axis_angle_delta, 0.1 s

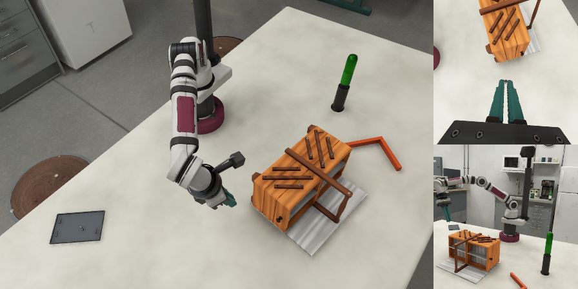R 378 -297 203, 9 39 -92, 88 -46 -11, 6. Camera 645 -603 921, -44 45 -78, 77 64 -6

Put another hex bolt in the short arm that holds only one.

position: 2.7 4.7 0.5; rotation: 0.62 -0.48 0.62 12.4; gripper: 0.3
